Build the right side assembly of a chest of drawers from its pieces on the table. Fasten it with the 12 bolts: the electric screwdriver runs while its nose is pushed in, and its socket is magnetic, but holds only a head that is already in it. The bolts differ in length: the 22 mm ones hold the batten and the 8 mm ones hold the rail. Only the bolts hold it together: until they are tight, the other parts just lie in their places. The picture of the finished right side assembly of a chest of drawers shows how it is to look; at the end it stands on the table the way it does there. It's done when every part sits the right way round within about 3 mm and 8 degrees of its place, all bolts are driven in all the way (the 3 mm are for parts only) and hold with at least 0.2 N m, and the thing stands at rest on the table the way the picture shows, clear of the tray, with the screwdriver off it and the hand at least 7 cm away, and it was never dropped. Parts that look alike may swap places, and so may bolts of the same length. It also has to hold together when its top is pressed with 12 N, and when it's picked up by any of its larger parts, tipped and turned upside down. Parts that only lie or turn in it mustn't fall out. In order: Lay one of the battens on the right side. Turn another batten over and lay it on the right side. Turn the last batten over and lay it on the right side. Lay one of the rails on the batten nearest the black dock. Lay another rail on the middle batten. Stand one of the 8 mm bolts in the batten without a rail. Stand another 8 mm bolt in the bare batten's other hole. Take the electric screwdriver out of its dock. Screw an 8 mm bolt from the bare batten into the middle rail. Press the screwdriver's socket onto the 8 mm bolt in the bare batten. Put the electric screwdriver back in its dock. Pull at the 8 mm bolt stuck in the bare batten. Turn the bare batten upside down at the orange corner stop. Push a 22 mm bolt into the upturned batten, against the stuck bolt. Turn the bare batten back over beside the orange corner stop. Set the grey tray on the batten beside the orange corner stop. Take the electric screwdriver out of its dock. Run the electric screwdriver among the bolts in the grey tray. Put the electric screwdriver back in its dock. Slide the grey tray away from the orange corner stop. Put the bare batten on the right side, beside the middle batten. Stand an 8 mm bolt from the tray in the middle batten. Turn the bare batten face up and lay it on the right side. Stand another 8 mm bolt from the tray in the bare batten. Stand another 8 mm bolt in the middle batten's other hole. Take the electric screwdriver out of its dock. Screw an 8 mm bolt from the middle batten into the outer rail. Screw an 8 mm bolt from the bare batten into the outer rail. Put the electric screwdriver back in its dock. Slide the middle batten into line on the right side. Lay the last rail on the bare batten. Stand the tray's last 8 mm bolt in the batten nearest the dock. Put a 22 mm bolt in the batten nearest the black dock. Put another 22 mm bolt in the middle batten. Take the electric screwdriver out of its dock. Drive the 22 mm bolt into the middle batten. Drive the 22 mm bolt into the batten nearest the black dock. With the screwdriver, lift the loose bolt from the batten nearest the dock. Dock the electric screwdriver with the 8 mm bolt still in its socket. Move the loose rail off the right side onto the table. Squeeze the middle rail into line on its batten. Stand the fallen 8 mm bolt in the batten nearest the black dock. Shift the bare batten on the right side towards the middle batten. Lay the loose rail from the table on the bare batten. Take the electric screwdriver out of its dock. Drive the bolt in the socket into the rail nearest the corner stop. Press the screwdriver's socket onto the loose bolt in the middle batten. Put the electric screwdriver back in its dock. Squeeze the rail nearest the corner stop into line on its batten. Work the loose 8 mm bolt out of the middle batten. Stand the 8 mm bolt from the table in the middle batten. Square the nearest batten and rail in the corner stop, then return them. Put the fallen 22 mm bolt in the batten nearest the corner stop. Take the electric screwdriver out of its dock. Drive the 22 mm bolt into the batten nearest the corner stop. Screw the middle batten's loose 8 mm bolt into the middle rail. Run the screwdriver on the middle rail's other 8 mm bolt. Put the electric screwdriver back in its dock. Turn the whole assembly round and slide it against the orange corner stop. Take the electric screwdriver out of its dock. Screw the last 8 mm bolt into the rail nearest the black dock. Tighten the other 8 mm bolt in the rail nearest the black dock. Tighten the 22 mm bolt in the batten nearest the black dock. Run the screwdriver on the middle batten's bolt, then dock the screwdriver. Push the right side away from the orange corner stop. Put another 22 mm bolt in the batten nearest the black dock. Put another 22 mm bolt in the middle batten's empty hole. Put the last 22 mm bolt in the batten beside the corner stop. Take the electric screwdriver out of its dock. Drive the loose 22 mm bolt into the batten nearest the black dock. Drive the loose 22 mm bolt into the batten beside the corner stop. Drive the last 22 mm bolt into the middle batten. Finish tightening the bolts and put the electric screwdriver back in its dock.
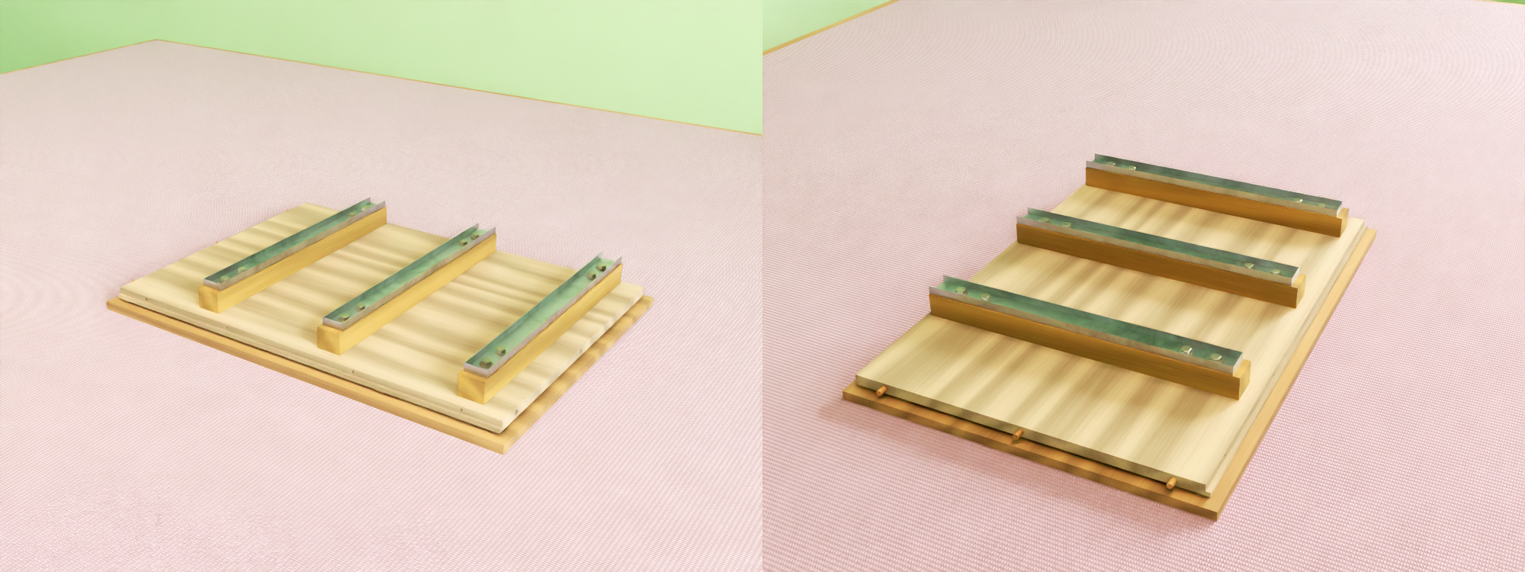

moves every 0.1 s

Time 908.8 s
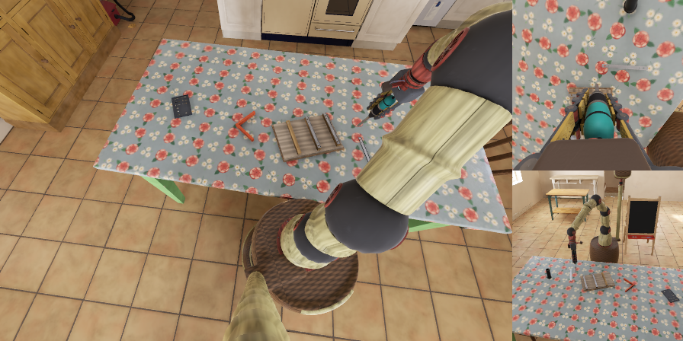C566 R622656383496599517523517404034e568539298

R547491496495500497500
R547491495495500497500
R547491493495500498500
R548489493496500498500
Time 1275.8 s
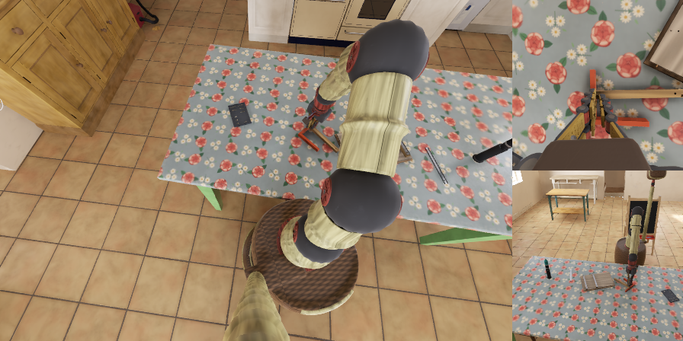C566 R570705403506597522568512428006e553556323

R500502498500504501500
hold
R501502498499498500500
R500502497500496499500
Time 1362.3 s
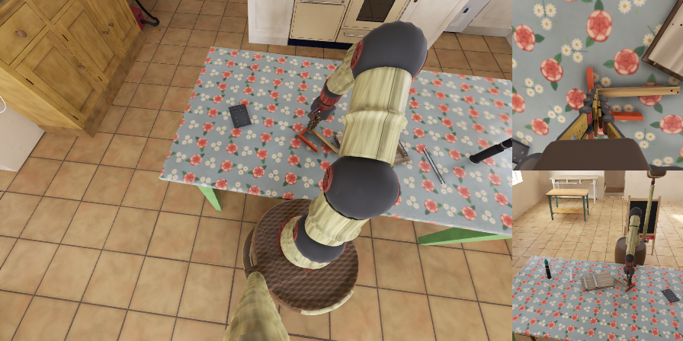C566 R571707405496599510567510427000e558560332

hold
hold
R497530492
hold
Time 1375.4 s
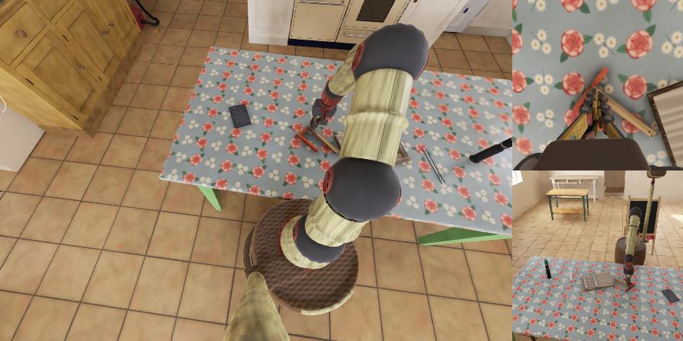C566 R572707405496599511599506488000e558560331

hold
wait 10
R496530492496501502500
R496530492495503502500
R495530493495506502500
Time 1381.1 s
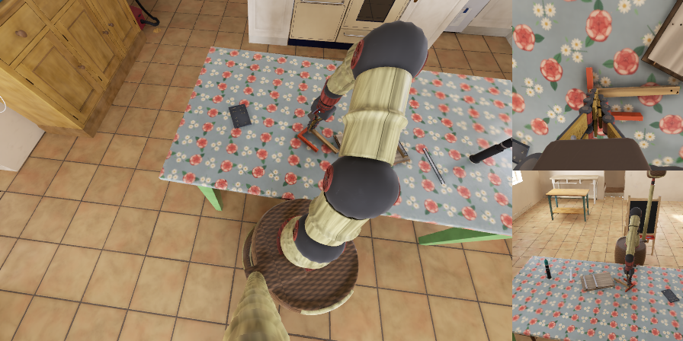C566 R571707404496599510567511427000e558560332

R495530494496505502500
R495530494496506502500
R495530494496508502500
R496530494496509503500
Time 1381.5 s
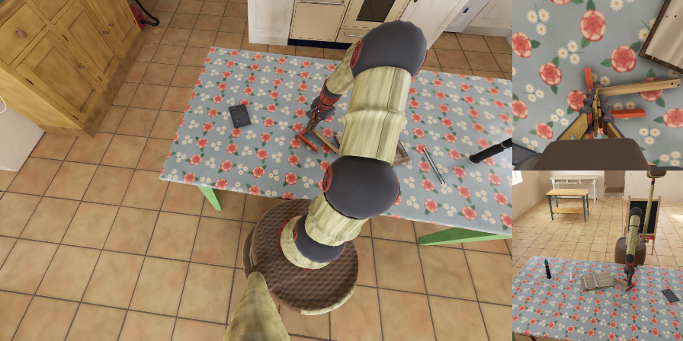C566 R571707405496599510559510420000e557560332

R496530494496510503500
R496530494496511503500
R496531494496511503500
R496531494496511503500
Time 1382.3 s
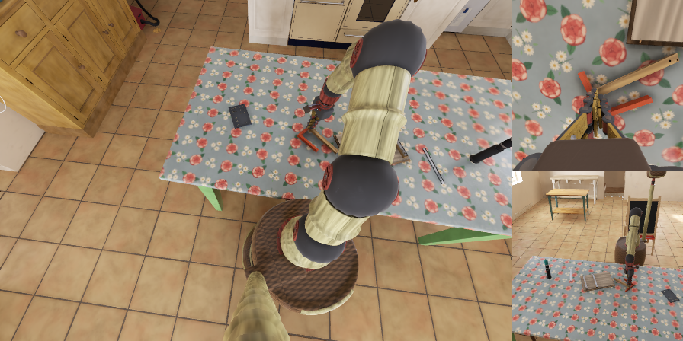C566 R571707405496599509532510406000e558560333

R496530494497509503500
R496530494497507502500
R497530494496505502500
R497530494497503502500
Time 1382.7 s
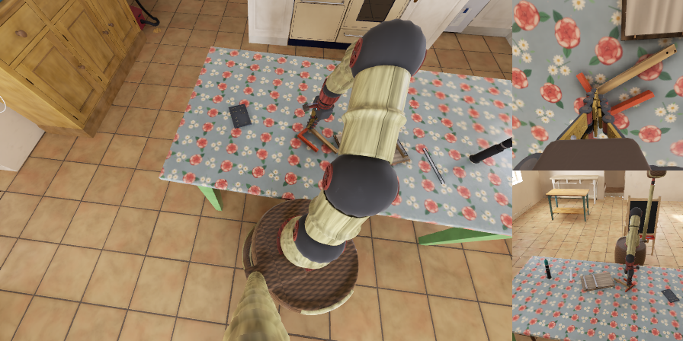C566 R571707405496599510523510403000e558560333

R497530494497502503500
hold
R497530494497500502500
hold
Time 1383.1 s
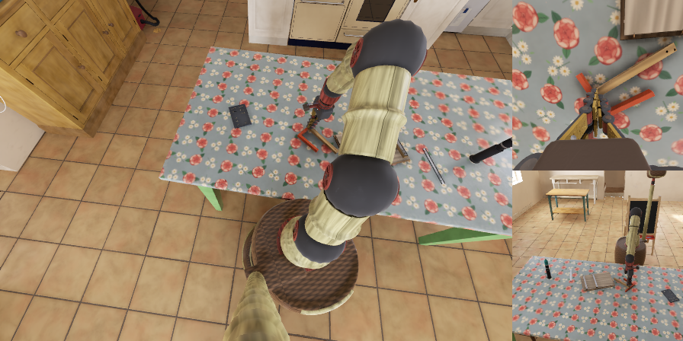C566 R571707405495599510522510403000e558560333

hold
hold
hold
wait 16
R496530494497499502500
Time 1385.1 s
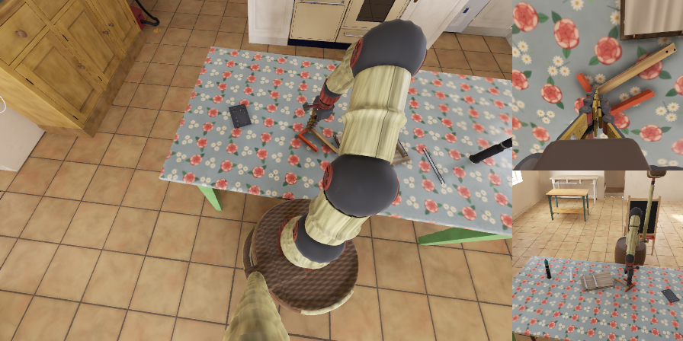C566 R571707405496599510522510403000e558560333

R496530494497498502500
R496530494497496501500
R497530493498494501500
R497531493498493501500
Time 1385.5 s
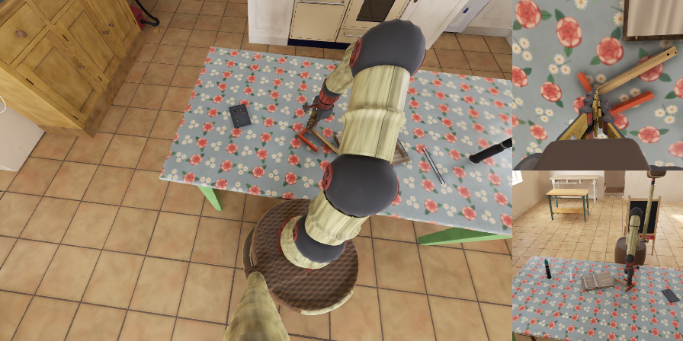C566 R571707405496599510527510404000e557560333

R497531493497491502500
R497531493497490502500
R497531493497489501500
R497531493498489501500
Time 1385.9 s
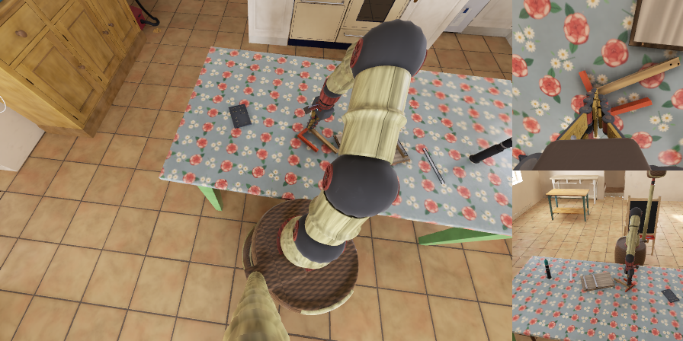C566 R571707405496599510540511409000e558560333

R497531493498489501500
R497531493497489501500
R497531493497489501500
R497531493497490501500
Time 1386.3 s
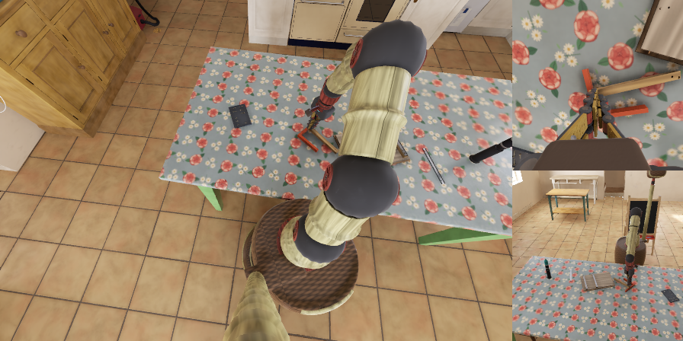C566 R571707405496599510554510416000e558560333

R497531493497490501500
R497530493497490501500
R497530493497491502500
R497530493497494502500
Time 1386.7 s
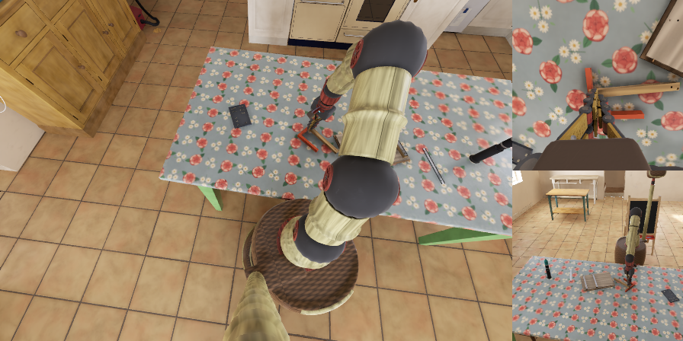C566 R571707404496599510565510425000e558560332

R496531493497496501500
hold
hold
hold
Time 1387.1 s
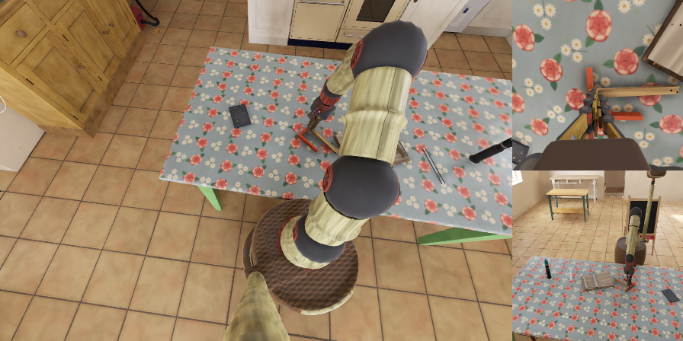C566 R571707405496599510567510427000e558560332

hold
hold
hold
hold
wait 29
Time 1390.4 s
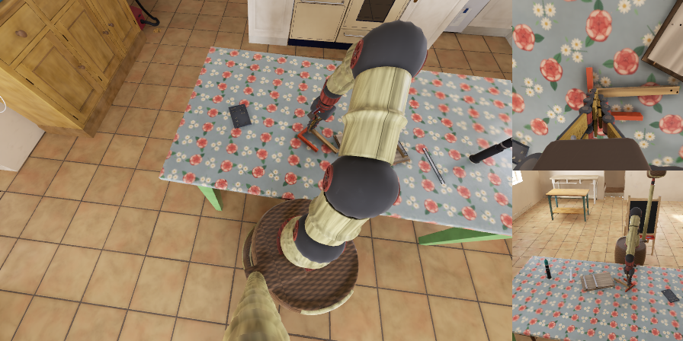C566 R571707404496599510567510427000e558560332

hold
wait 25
R496530493
R496529494
R496528494
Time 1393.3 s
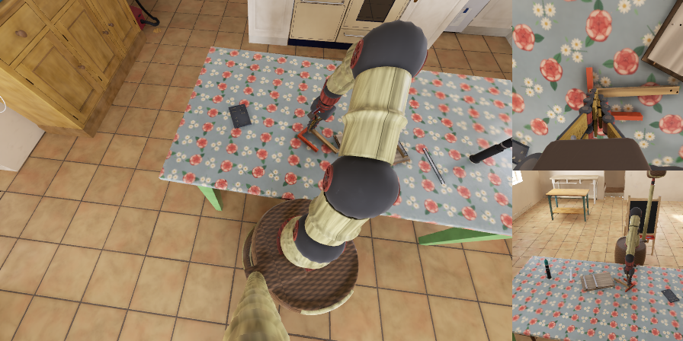C566 R571707404496599510567510427000e558560332

R496527494
R496525494
R497524494
R497523494
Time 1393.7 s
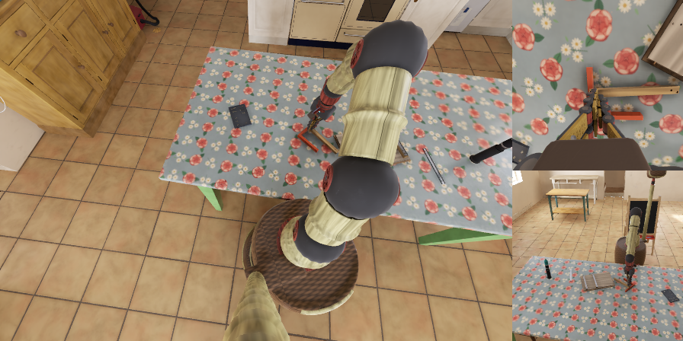C566 R571707404496599510567510427000e557560331

R497522495
R497520495
R498519495
R498518494
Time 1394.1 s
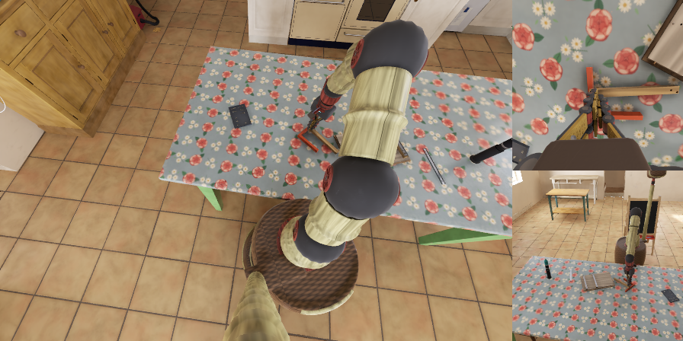C566 R571707403496599509567510427000e558560331

R498516494
R498515495
R498513495
R498512495
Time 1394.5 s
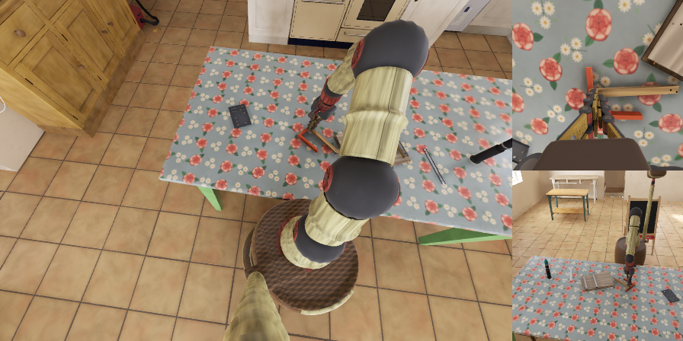C566 R571706403495600509567509427000e557559330

R498510495
R498509495
R499508495
R499507495
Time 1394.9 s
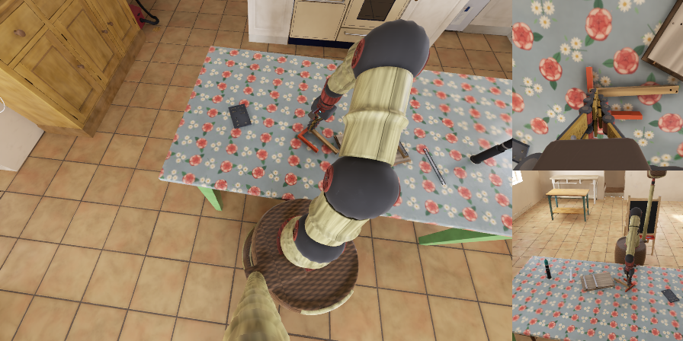C566 R571706402495600508567509427000e558559329

R499506495
hold
hold
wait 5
R498506496
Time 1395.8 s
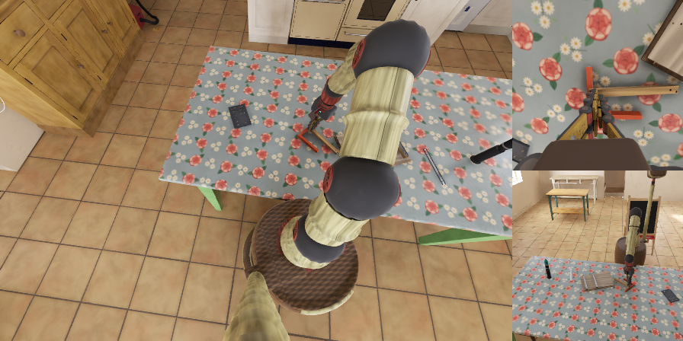C566 R571706402495600508567509427000e558559329

hold
R498505496
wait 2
R499504496
R499503496
hold
R499502497
R499501497
hold
R499501497
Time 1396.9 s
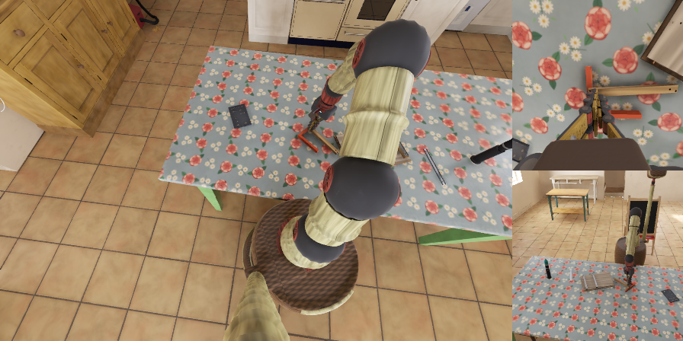C566 R571706401495600507567509427000e558559328

hold
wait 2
R499498499500500500500
hold
hold
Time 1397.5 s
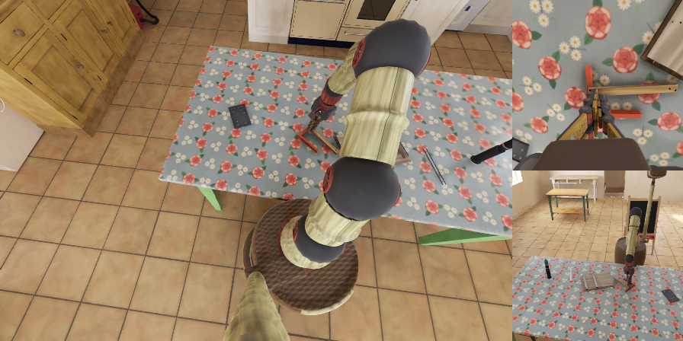C566 R571706401495600507567509427000e557559328

hold
hold
hold
R500498499500500500514
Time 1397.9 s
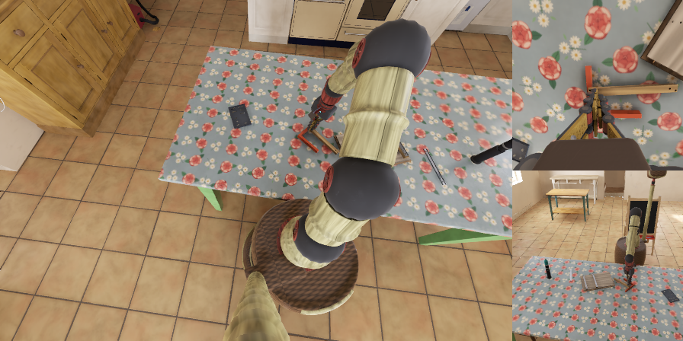C566 R571706401495600507567509427000e557559328

hold
hold
hold
hold
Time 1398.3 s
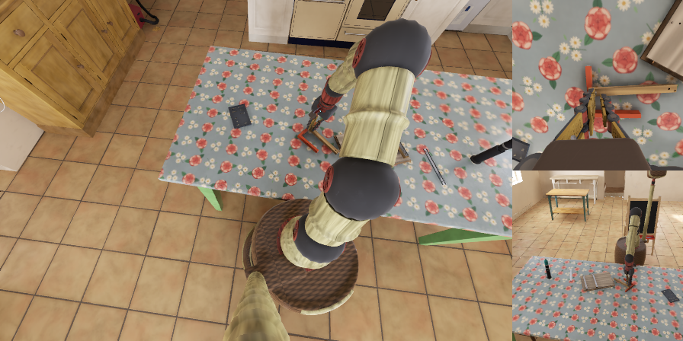C566 R571706401495600507567509427014e558559328

hold
hold
hold
R499498499
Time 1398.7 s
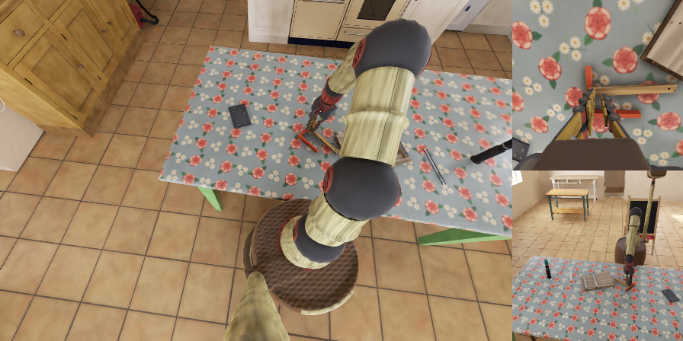C566 R571706401495600507567509427014e558559328

R500497499
R500495498
R500495498
R499495498
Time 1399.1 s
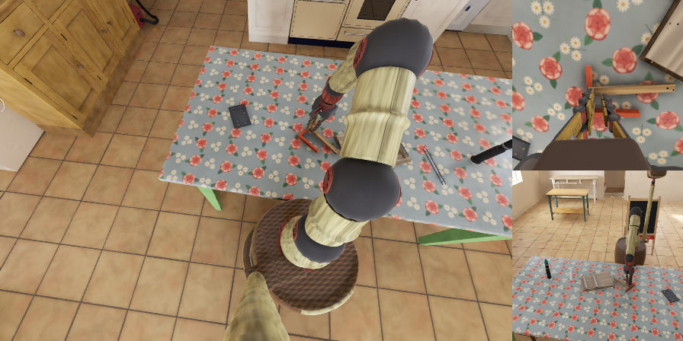C566 R571705401495600507567509427014e557558327

R499496499
hold
hold
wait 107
R500496498
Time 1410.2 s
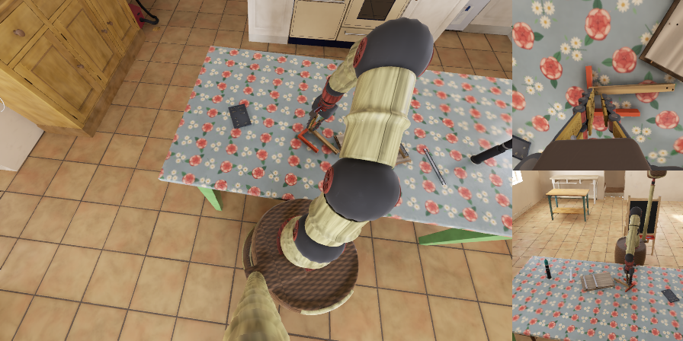C566 R571705401495600507567509427014e557558327

R500494498
R500490499
R499487499
R500484499500501500500
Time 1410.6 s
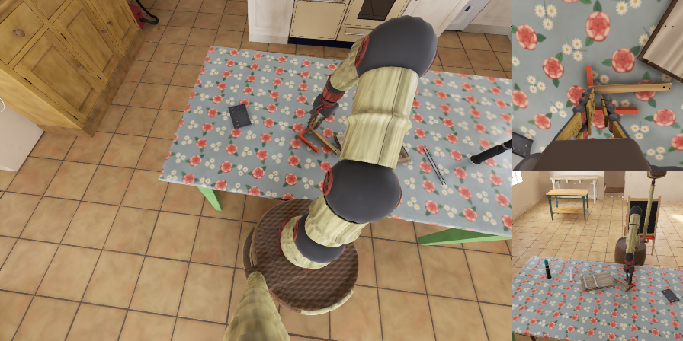C566 R571701400495600507567509427014e557556326

R501483498500503500518
R504484495500508500500
R507487492499513500500
R510492489498519500500
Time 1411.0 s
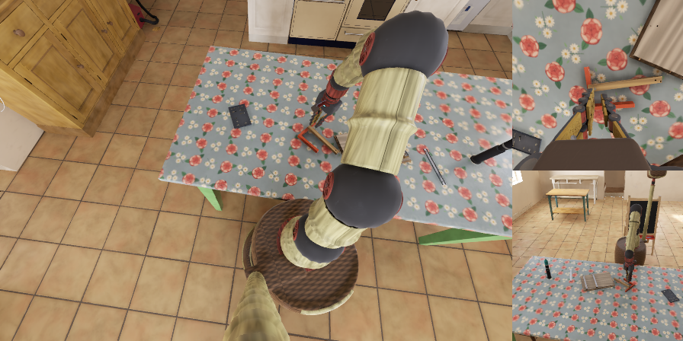C566 R572696399495600508561509421014e557553322

R512496487498525500500
R514499485498529501500
R515500484498530501500
R516500484497531501500
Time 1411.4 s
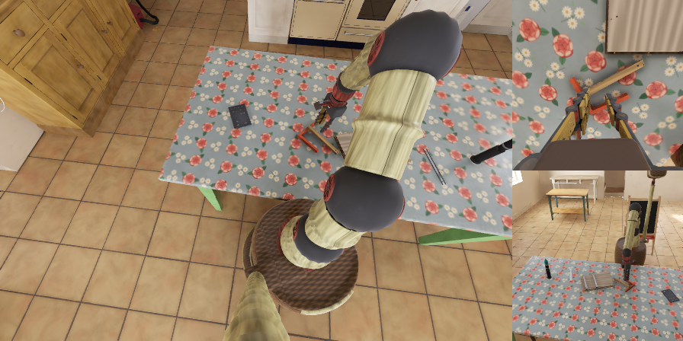C566 R579695393496600506522507403032e559551319

R516499484498531502500
R517499484498531502500
R517500483498531502500
R517500483498531502500
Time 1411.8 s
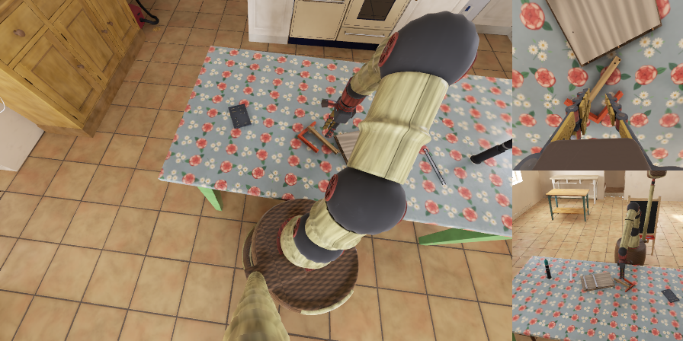C566 R586696387495600505476504403032e563550317

R516500483499530502500
R515501484499528501500
R513502485499526501500
R510505488500521501500
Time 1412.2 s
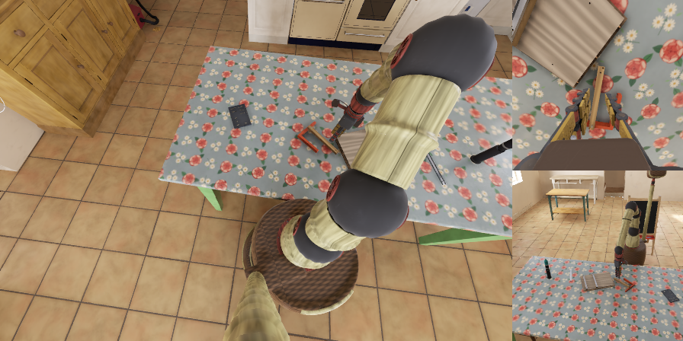C566 R593697380494600506438501422032e566550314

R508508490500515501500
R505509492500508501500
R502509495500503500500
R501506497
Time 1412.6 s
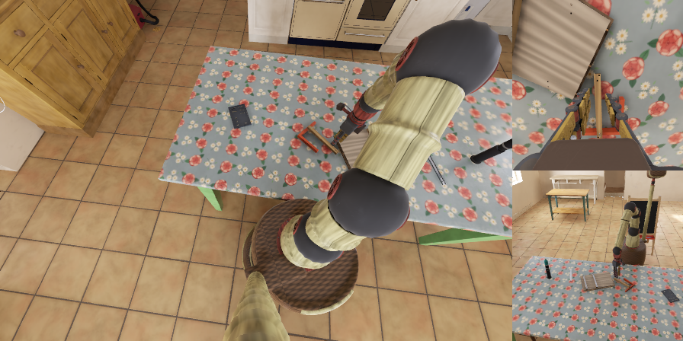C566 R595701377494600507427500432032e568551314

R500504498
hold
hold
hold
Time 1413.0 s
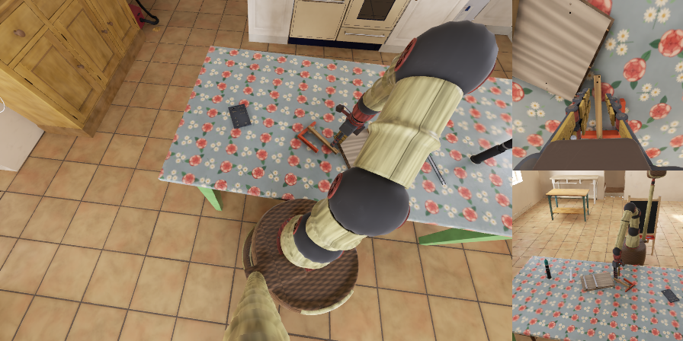C566 R595703377494600507427500432032e569552315

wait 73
R500499499500500500496
R500501499
R499504500
R498506500500500500506
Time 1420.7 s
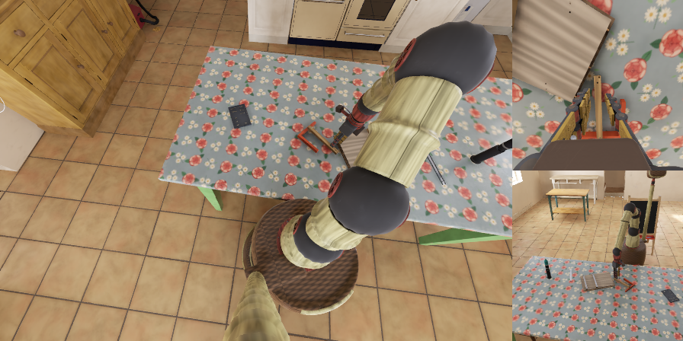C566 R595704377494600507427500431028e569553316

R498508500
R498511500
R498513499
R498511499501500501500
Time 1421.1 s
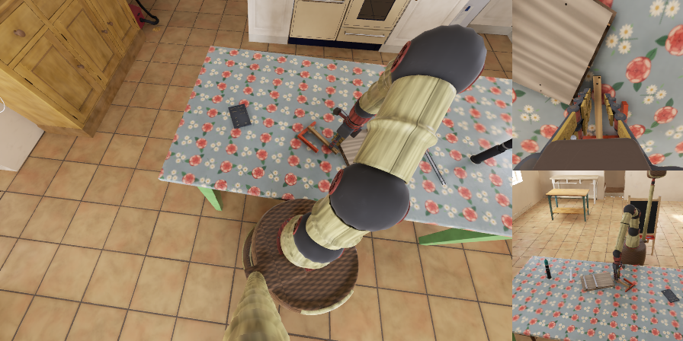C566 R595709378494600506427500431028e570556319

R498508499
R498507499
R498506499
R499504500
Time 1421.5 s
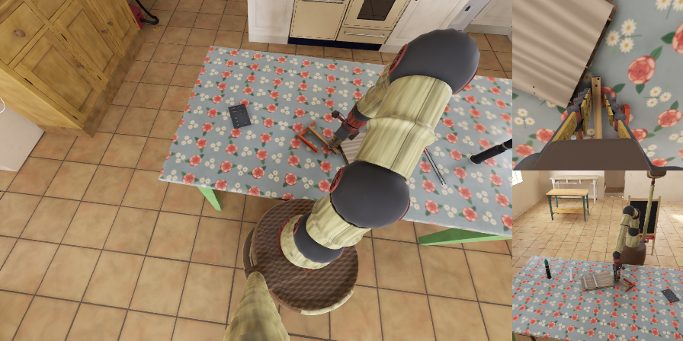C566 R594713378493600507427500431028e571558321

R500502500
hold
R500499499
hold
R499499499500500500472
hold
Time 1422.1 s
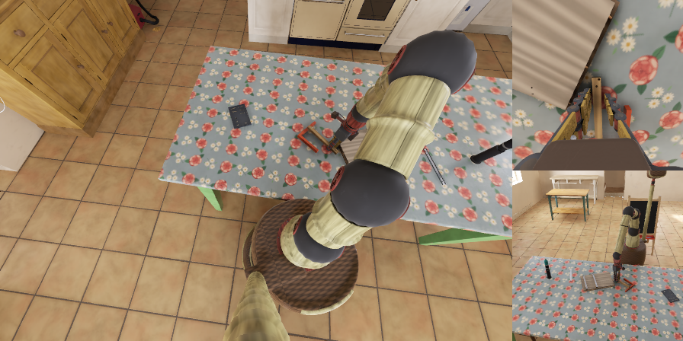C566 R594714378493600507427500431028e571559321

hold
hold
hold
hold
